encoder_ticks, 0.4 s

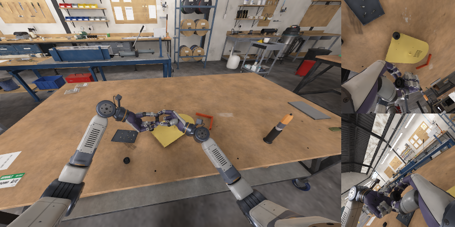R joints 17 19 -21 102 97 -30 13, 559 -12 199, 0 100 0, 96 0 26, 25, tips 16 26 124, 24 67 125, 6 65 125, -10 42 57, -22 42 51. L joints 41 19 -24 96 78 -88 132, 559 2 201, 0 -100 0, -8 0 100, 39, tips 15 -20 125, 23 -74 126, 6 -73 125, -10 -41 59, -22 -41 54. Torso joints 627. Base. Head -8 40. Camera 134 -12 588, 76 -11 -64, -14 -99 0
2241,2267,1810,3214,3155,1706,2201,25,16,26,124,24,67,125,6,65,125,-10,42,57,-22,42,51,2513,2261,1770,3144,2931,1045,3547,39,15,-20,125,23,-74,126,6,-73,125,-10,-41,59,-22,-41,54,627,0,0,2048,1954,2503

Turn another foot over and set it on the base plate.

2239,2272,1814,3216,3159,1703,2200,10,17,40,120,23,61,124,6,58,123,-11,42,56,-21,41,51,2510,2269,1777,3146,2939,1041,3541,47,15,-16,125,23,-78,126,6,-77,125,-10,-41,65,-22,-40,58,627,0,0,2048,1954,2504
